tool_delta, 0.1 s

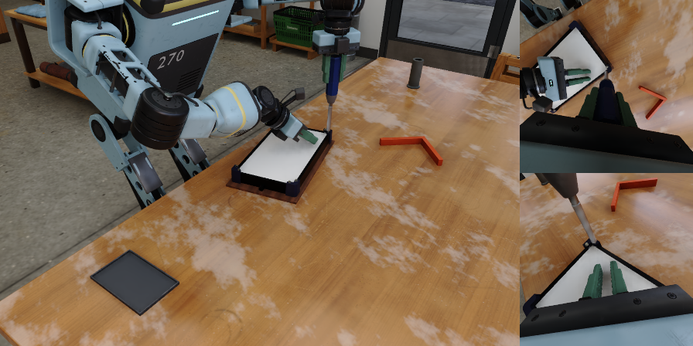R 140 596 1093, 71 63 31, 41 0 -91, 16. L 193 437 1135, 1 100 0, 96 0 27, 30. Base. Camera 645, 0 55 84, 100 0 0

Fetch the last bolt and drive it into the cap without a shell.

R498501502500499500500 L500501503500500500470 B500500500
